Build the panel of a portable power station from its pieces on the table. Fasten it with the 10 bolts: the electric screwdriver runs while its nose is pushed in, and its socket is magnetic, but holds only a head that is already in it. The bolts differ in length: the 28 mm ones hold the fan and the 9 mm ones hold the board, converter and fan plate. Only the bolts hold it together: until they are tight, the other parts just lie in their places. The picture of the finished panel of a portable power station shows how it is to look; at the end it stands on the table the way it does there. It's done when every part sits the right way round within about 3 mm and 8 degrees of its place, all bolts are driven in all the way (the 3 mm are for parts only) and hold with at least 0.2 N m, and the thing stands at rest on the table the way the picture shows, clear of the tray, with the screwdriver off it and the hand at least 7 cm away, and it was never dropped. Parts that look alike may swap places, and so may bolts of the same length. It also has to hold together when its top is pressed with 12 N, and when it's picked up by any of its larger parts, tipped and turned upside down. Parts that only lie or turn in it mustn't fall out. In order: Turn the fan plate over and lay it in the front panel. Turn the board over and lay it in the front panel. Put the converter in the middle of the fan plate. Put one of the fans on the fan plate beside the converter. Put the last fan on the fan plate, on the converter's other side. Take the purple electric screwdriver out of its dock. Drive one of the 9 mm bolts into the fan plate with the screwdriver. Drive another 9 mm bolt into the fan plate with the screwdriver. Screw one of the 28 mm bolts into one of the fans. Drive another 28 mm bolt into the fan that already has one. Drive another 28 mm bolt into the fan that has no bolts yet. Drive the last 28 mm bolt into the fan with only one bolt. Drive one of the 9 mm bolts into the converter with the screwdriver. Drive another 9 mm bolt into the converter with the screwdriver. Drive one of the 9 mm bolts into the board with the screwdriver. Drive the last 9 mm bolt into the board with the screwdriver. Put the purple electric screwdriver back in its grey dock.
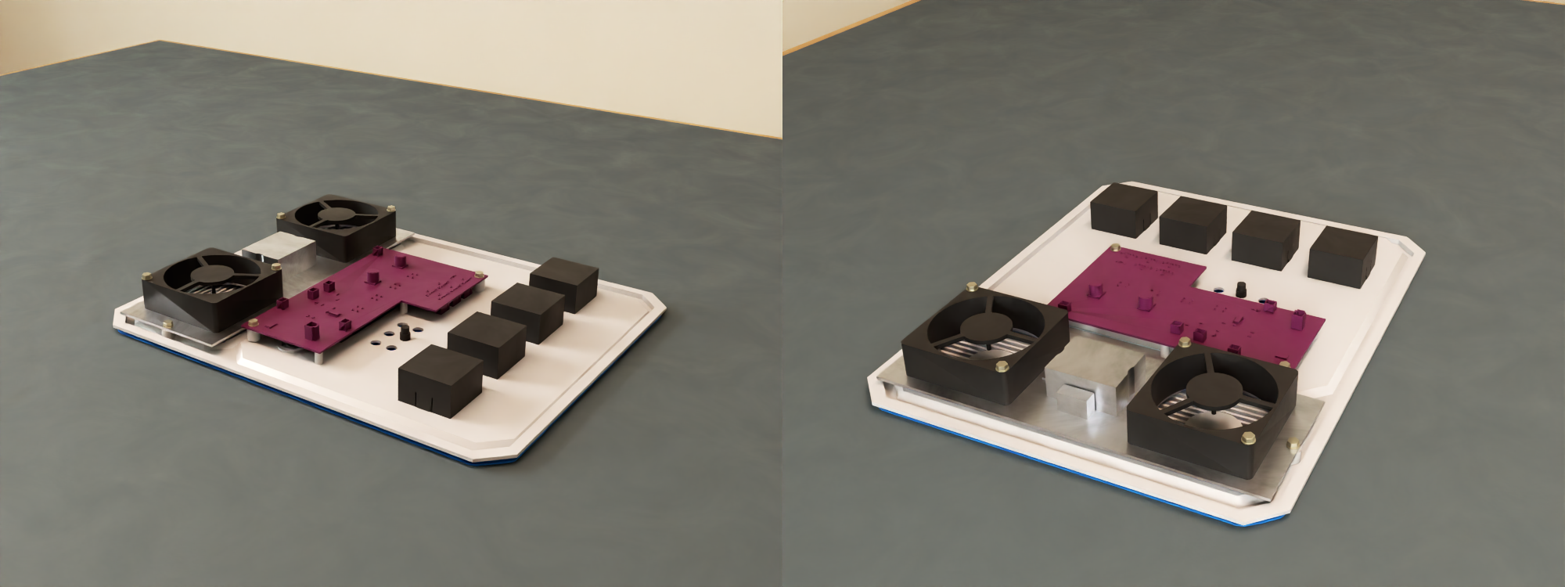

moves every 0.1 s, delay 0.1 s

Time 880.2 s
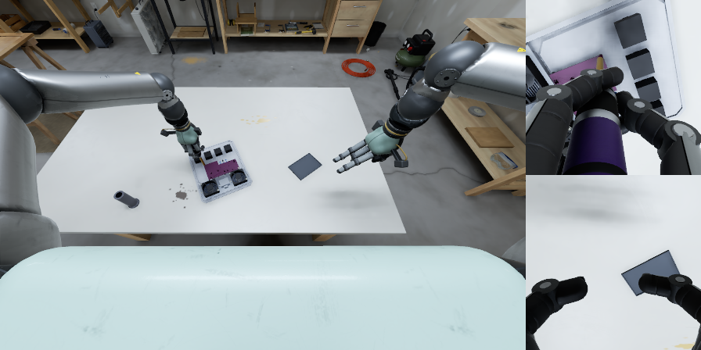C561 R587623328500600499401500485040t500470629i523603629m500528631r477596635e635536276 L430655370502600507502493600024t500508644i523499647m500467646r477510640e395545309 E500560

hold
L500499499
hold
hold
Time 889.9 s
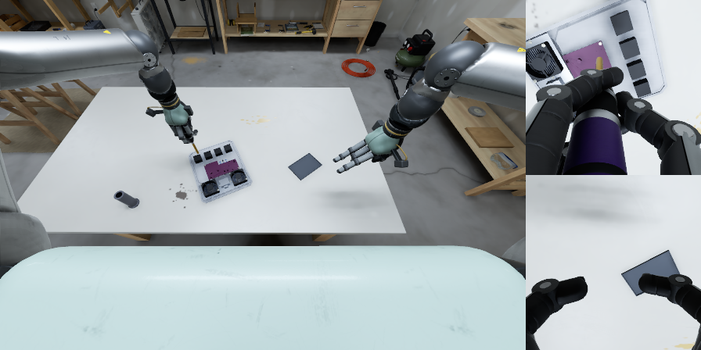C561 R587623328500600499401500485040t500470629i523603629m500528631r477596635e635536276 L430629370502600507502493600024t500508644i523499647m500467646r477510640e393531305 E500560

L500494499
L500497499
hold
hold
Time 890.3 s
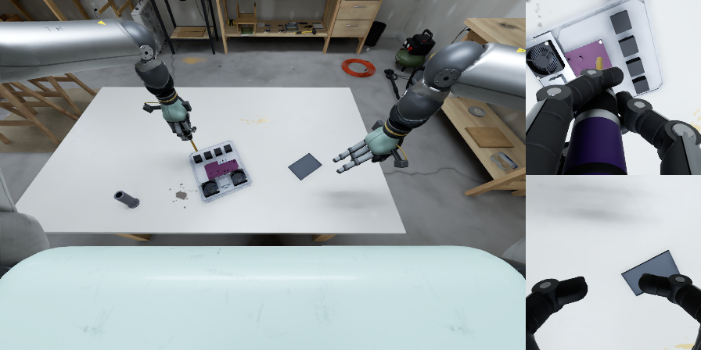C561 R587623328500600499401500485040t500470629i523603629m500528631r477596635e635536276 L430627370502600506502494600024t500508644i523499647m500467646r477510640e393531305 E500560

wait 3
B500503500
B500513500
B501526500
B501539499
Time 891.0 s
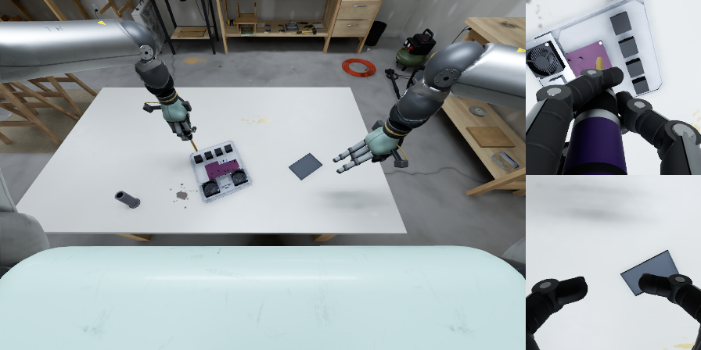C561 R586624328499600499401499485040t500470629i523603629m500528631r477596635e631536276 L429627370501600506502493600024t500508644i523499647m500467646r477510640e389531305 E500560

B501549499
B501558500
B501560500
B501559499
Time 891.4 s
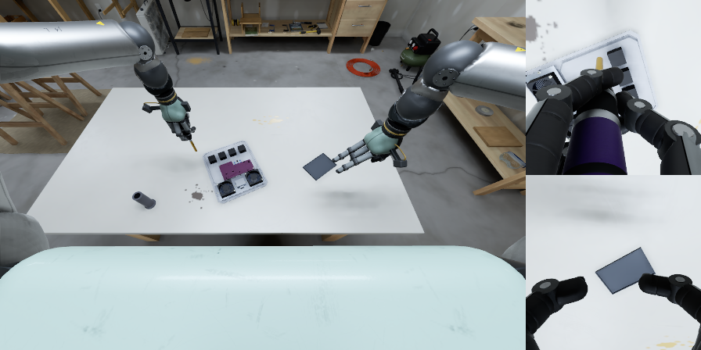C561 R587623328500600499401500484040t500470629i523603629m500528631r477596635e632536276 L429628370502600506502494600024t500508644i523499647m500467646r477510640e389531305 E500560

B501557499
B501550500
B501540500
B501528500
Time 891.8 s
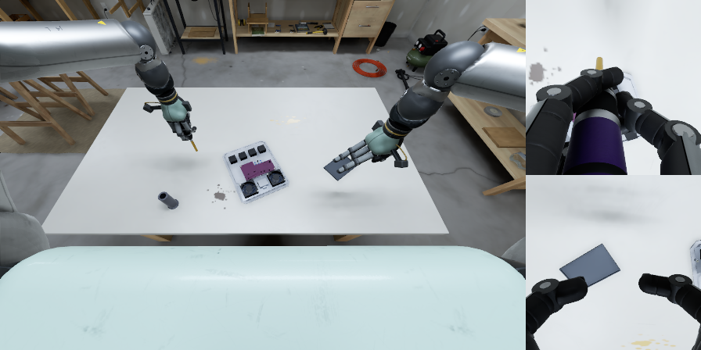C561 R588623328500600499401500485040t500470629i523603629m500528631r477596635e636536276 L431628370502600506502493600024t500508644i523499647m500467646r477510640e394531305 E500560

B500514500
hold
hold
hold
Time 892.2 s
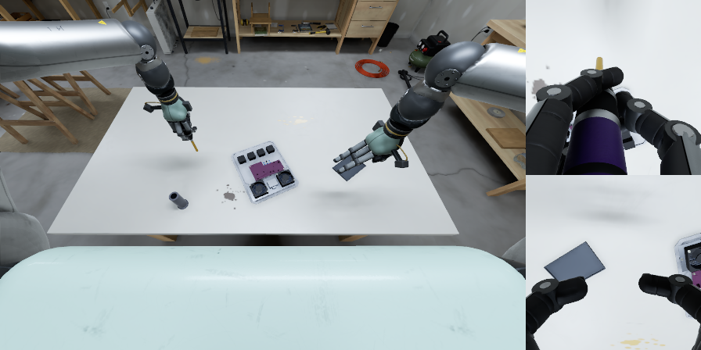C561 R588623328500600499401500485040t500470629i523603629m500528631r477596635e636536275 L431627370502600506502494600024t500508644i523499647m500467646r477510640e394531305 E500560

hold
hold
hold
hold
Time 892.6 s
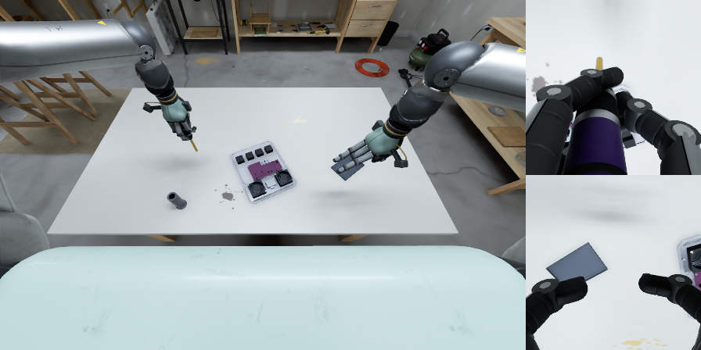C561 R587623328500600499401500485040t500470629i523603629m500528631r477596635e635536276 L430627370502600506502494600024t500508644i523499647m500467646r477510640e393531305 E500560

L501498498
hold
hold
hold
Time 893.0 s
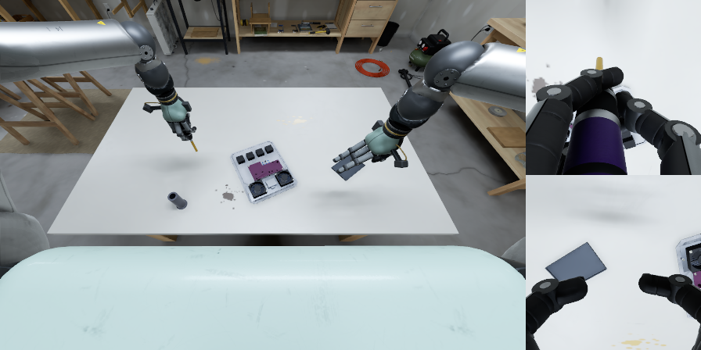C561 R587623328500600499401500485040t500470629i523603629m500528631r477596635e635536276 L430627370502600506502493600024t500508644i523499647m500467646r477510640e393531305 E500560

hold
hold
hold
hold
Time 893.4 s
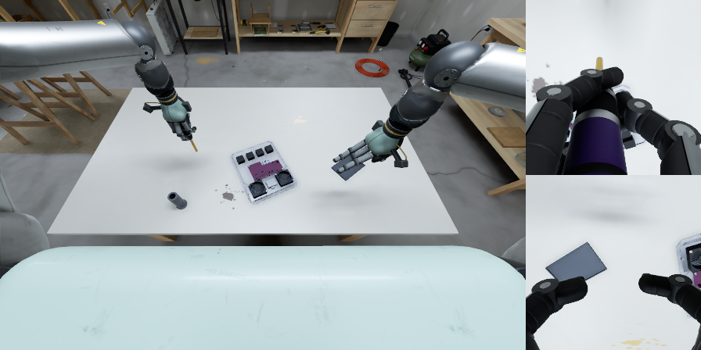C561 R587623328500600499401500485040t500470629i523603629m500528631r477596635e635536276 L430627370502600506502493600024t500508644i523499647m500467646r477510640e393531305 E500560

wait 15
L500495499
L500491498
L497488492
L493488482
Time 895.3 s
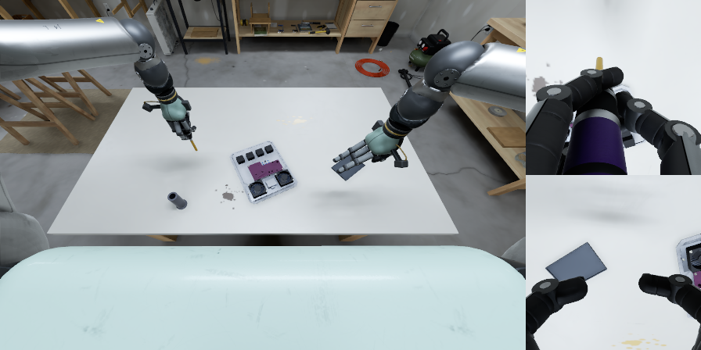C561 R587623328500600499401500485040t500470629i523603629m500528631r477596635e635536275 L430625370502600507502493600024t500508644i523499647m500467646r477510640e392529304 E500560

L489492471
L484498461
L482501456
L482502454
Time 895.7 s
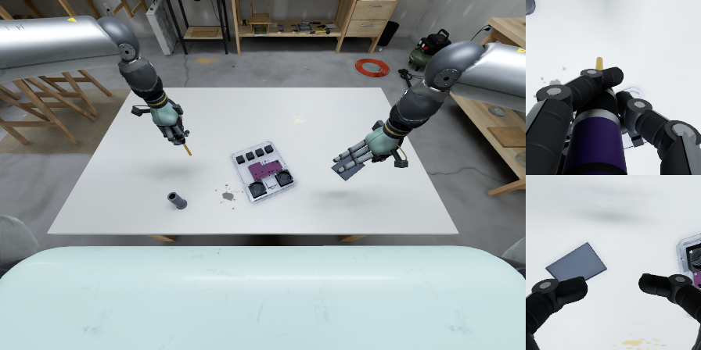C561 R587623328500600499401499485040t500470629i523603629m500528631r477596635e635536276 L424624357502600507502493600024t500508644i523499647m500467646r477510640e379530293 E500560

L484503454e474505469
L484505454
L484504455
L483503456
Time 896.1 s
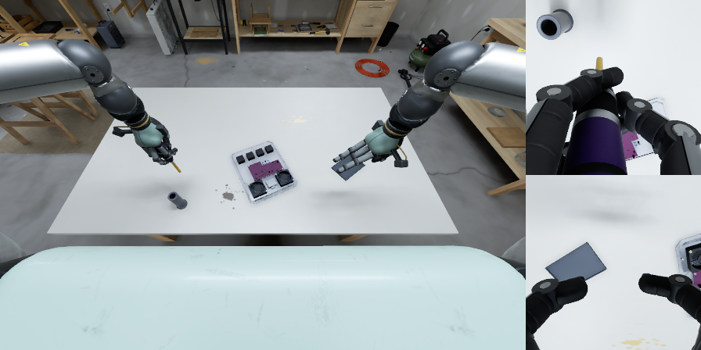C561 R587623328500600499401500485040t500470629i523603629m500528631r477596635e635536276 L417626337502600507502493600024t500508644i523499647m500467646r477510640e367534278 E500560

L485504462
L488507468
L493509479
L497510491
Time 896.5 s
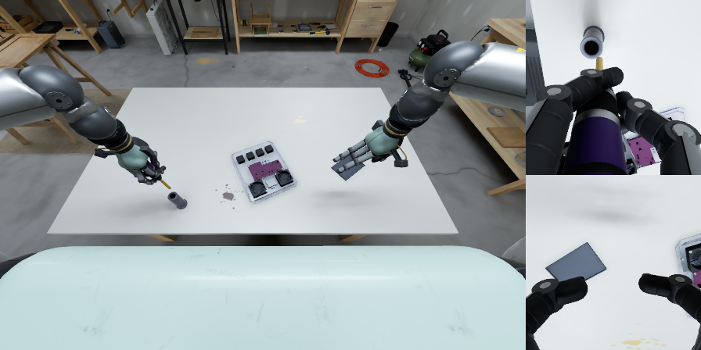C561 R587623329500600499401500485040t500470629i523603629m500528631r477596635e635536276 L411629323502600507502493600024t500508644i523499647m500467646r477510640e361540266 E500560

L500506498499499500500
hold
L501498500500500500500
L500498499
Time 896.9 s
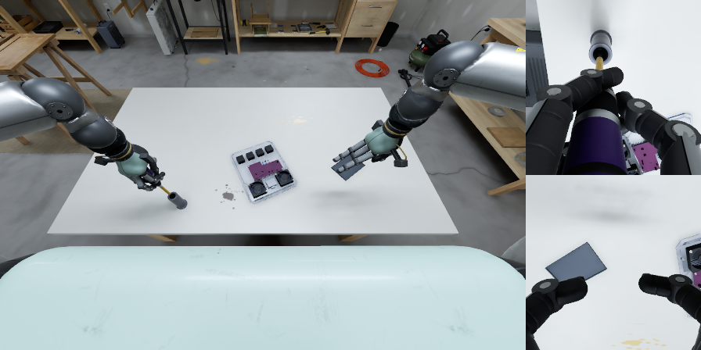C561 R587623328500600499401500485040t500470629i523603629m500528631r477596635e635536276 L410631321502600506501494600024t500508644i523499647m500467646r477510640e361540266 E500560

hold
hold
hold
hold
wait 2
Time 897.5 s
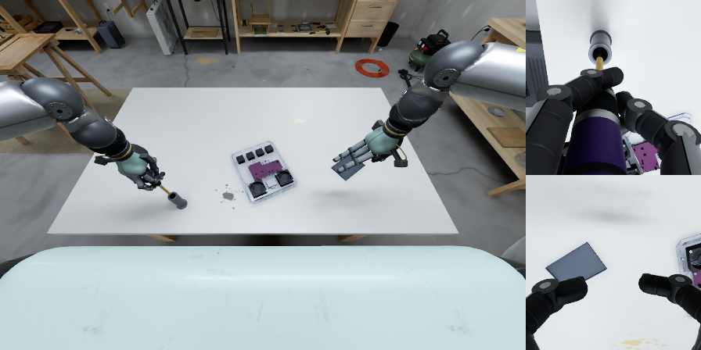C561 R587623328500600499401500485040t500470629i523603629m500528631r477596635e635536276 L410631322502600506501494600024t500508644i523499647m500467646r477510640e361540266 E500560

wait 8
L501502499
L501507499
L500514499e502500505
L499521499
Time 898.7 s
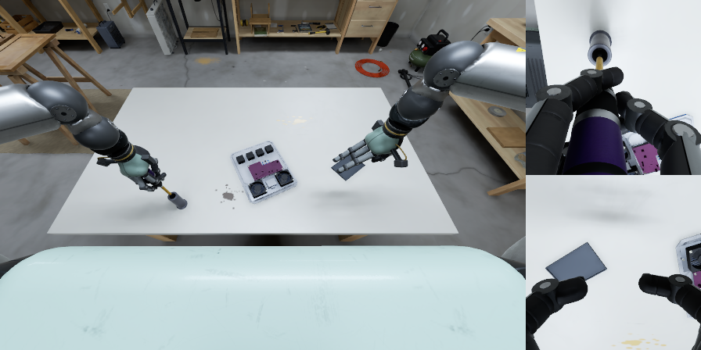C561 R587623329500600499401500485040t500470629i523603629m500528631r477596635e635536276 L410635322502600506501494600024t500508644i523499647m500467646r477510640e361540267 E500560

L499525498501500501500
L500527497e501512507
L500527498
L500526498e502515506
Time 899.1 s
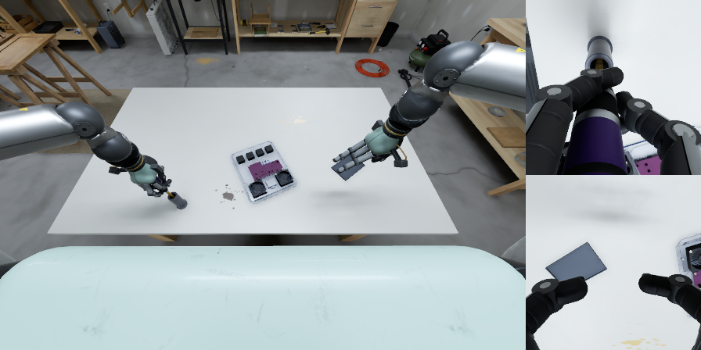C561 R587624329500600499401500485040t500470629i523603629m500528631r477596635e635536276 L410648322501600507501493600024t500508644i523499647m500467646r477510640e362546270 E500560

L501524499
L500520499
L500515498
L501510498
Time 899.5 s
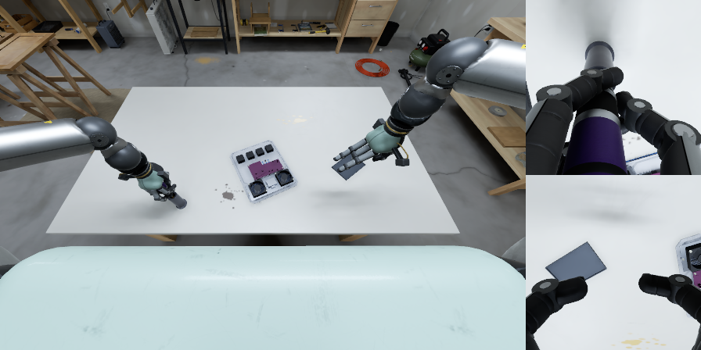C561 R587622328500600499401500485040t500470629i523603629m500528631r477596635e635535276 L410656321501600507501493600024t500508644i523499647m500467646r477510640e362548272 E500560

L501507499
L500506498
L500503498
hold
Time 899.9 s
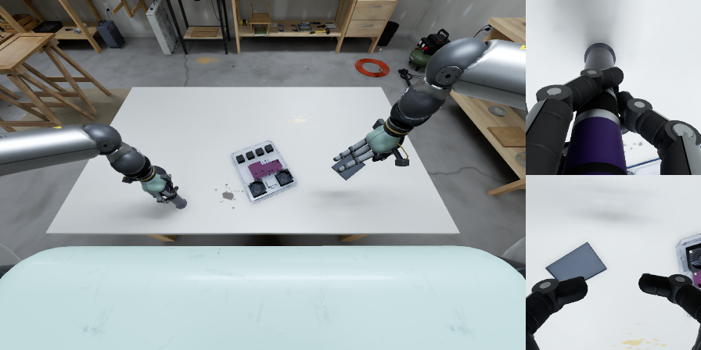C561 R587622328500600499401500485040t500470629i523603629m500528631r477596635e635535276 L410659321501600507501493600024t500508644i523499647m500467646r477510640e363550272 E500560

Li500500501
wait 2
Li500501499
L499500498t500491496i500501499m500515497
Lt500499500i500499500m500501500
Lt500501500m500499500r500499500
hold
Lt500500499i500498500m500499500r500498500
Lt500501500i500497501r500497501
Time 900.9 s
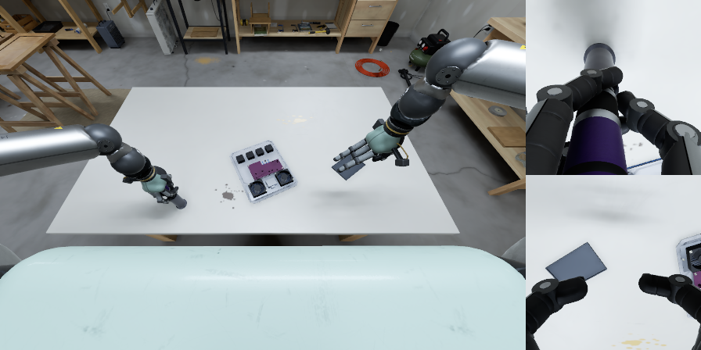C561 R587622328500600499401500485040t500470629i523603629m500528631r477596635e635535276 L410659321501600507501493600028t500511645i523498647m500465647r477510639e363550273 E500560

Lt500505500i500493501m500496500r500492502
Lt500512500i500485500m500491500r500483504
Lt500515500i500478499m500486500r500467506
Lt500514500i500471498m500487500r500461505
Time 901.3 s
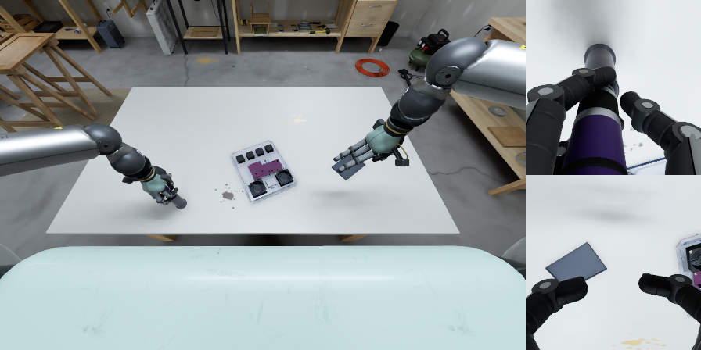C561 R587622328500600499401500485040t500470629i523603629m500528631r477596635e635535276 L410659321501600507501493600045t500520645i523486647m500457647r477495643e363550273 E500560

Lt500512500i500478498m500489500r500460501
Lt500512500i500487500m500491500r500468499
Lt500512500i500493501m500490500r500488501
Lt500512500i500493501m500490500
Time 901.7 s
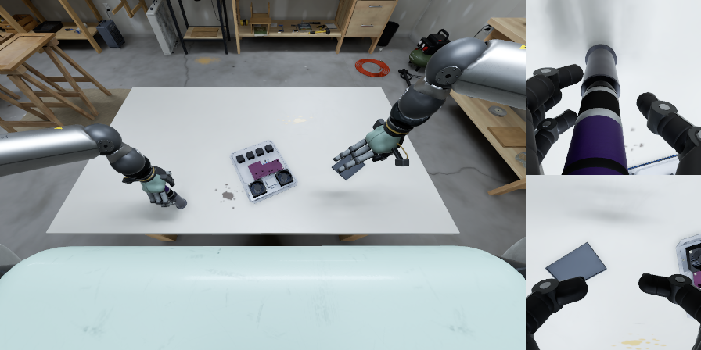C561 R587622329500600499401500485040t500470629i523603629m500528631r477596635e635535276 L410659321501600507501493600072t500534645i523464646m500443647r477455645e363550273 E500560

Lt500512500i500492501m500489500r500501502
Li500493500m500494500
hold
Lm500502500
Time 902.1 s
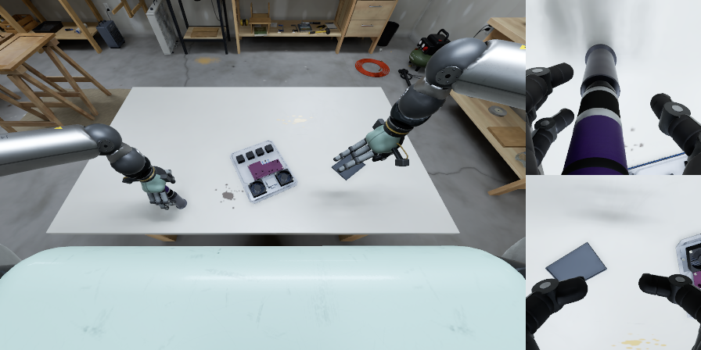C561 R587622329500600499401500485040t500470629i523603629m500528631r477596635e635535276 L410659321501600507501493600093t500545645i523456647m500434647r477456647e363550273 E500560

hold
Lm500503500
Lm500503500
hold
Lm500503500
hold
Lm500503500
Lm500503500
Lm500503500
Lm500503500
Lm500503500
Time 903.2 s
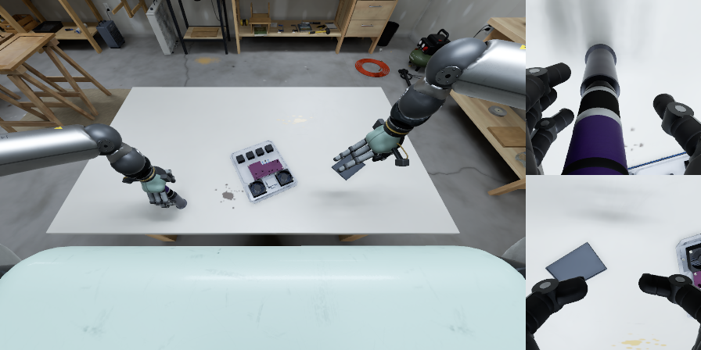C561 R587622328500600499401500485040t500470629i523603629m500528631r477596635e635535276 L410659321501600507501493600083t500545645i523456647m500445647r477456647e363550273 E500560

Lm500503500
Lm500503500
Lm500503500
Lm500503500
Lm500503500
Lm500503500
Lm500503500
Lm500503500
Lm500504500
hold
Lm500503500
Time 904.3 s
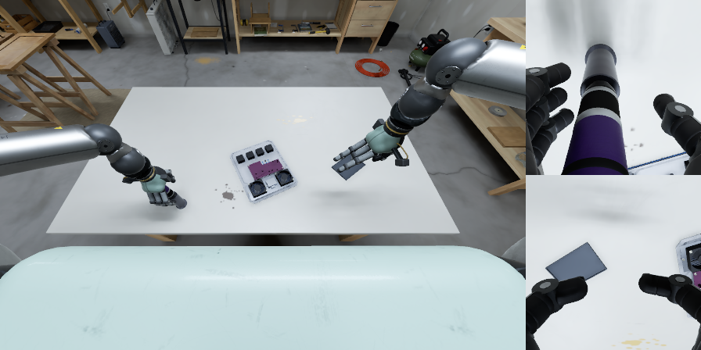C561 R587622328500600499401500485040t500470629i523603629m500528631r477596635e635535276 L410659321501600507501493600074t500546645i523456647m500453647r477456647e363550273 E500560

Lm500503500
Lm500503500
L500497499
L500492499
L501486499e498501495
L501480498
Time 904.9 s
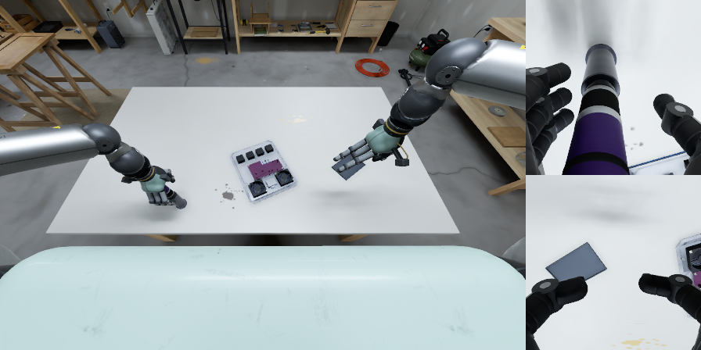C561 R587622328500600499401500485040t500470629i523603629m500528631r477596635e635536276 L410657321501600507501493600072t500546645i523456647m500456647r477456647e362549271 E500560

L500473497
L500463500
L500458499
L501453498e498485494
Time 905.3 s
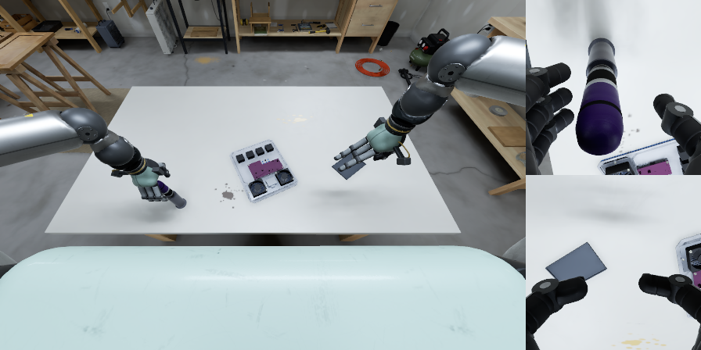C561 R587621328500600499401500485040t500470629i523603629m500528631r477596635e635535276 L410643321501600507501493600072t500546645i523456647m500456647r477456647e360545267 E500560

L501454498
L501460498
L500471497e501489498
L500480499
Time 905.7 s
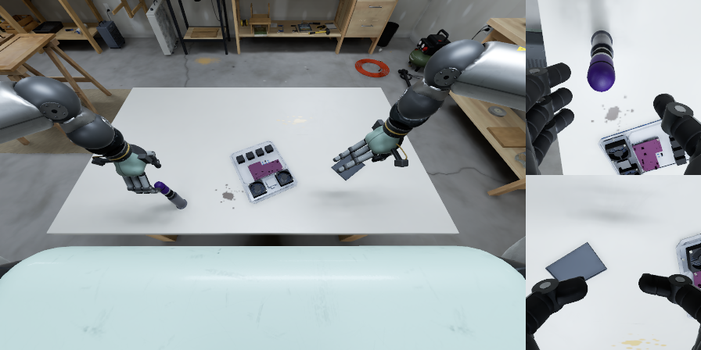C561 R587623329500600499401500485040t500470629i523603629m500528631r477596635e635536276 L411626321501600507501493600072t500546645i523456647m500456647r477456647e360541264 E500560

L500488499
L500495499
hold
hold
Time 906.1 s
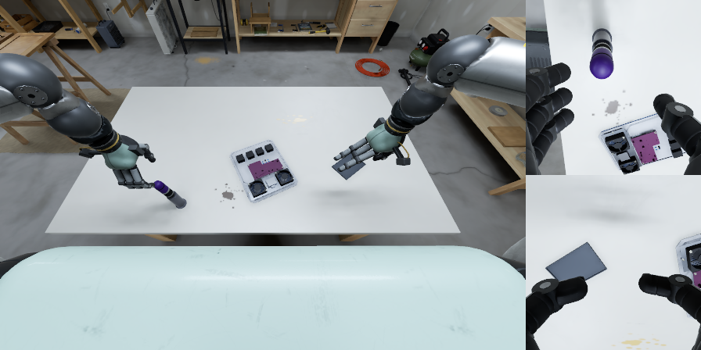C561 R587621329500600499401500485040t500470629i523603629m500528631r477596635e635535276 L410620320501600507501493600072t500546645i523456647m500456647r477456647e360539264 E500560

hold
hold
hold
hold
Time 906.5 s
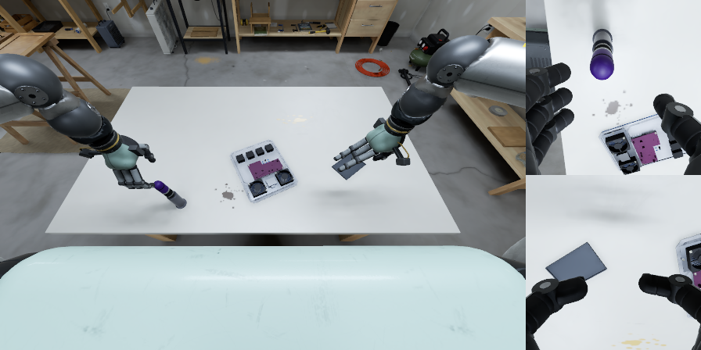C561 R587621329500600499401500485040t500470629i523603629m500528631r477596635e635535276 L410621320501600507501493600072t500546645i523456647m500456647r477456647e360539264 E500560

hold
hold
hold
hold
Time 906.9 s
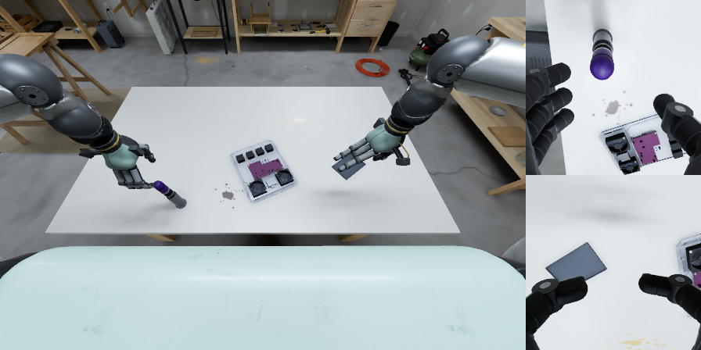C561 R587621329500600499401500485040t500470629i523603629m500528631r477596635e635535276 L410621320501600507501493600072t500546645i523456647m500456647r477456647e360539264 E500560

done
